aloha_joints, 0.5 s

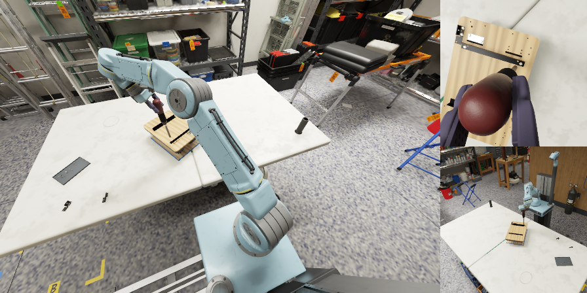R joints -17 49 31 50 -92 147 -78, 579 240 322, -24 -40 -88, -85 53 -1, 34. Torso joints 487. Base. Camera 11 159 708, 59 -21 -78, -34 -94 0
[-0.305, 0.860, 0.539, 0.864, -1.608, 2.572, -1.369, 0.47, 0.487, 0.000, 0.000, 0.000]

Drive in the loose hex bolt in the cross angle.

[-0.309, 0.876, 0.546, 0.864, -1.599, 2.555, -1.374, 0.35, 0.487, 0.000, 0.000, 0.000]
